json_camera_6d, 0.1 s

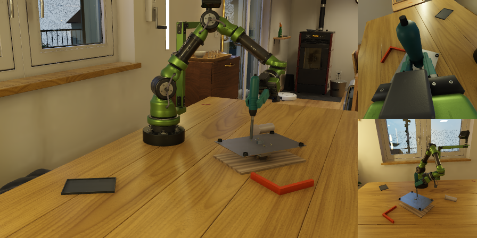R 260 -58 1331, -52 64 -56, -81 -16 57, 30. Camera 1244, 1 -97 -26
{"arm": {"position": [0.260, -0.058, 1.331], "rotation": [-0.274, -0.751, -0.601, -0.806, -0.161, 0.569], "gripper": 0.030}}

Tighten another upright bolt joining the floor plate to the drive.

{"arm": {"position": [0.261, -0.064, 1.327], "rotation": [-0.273, -0.752, -0.600, -0.806, -0.161, 0.570], "gripper": 0.000}}
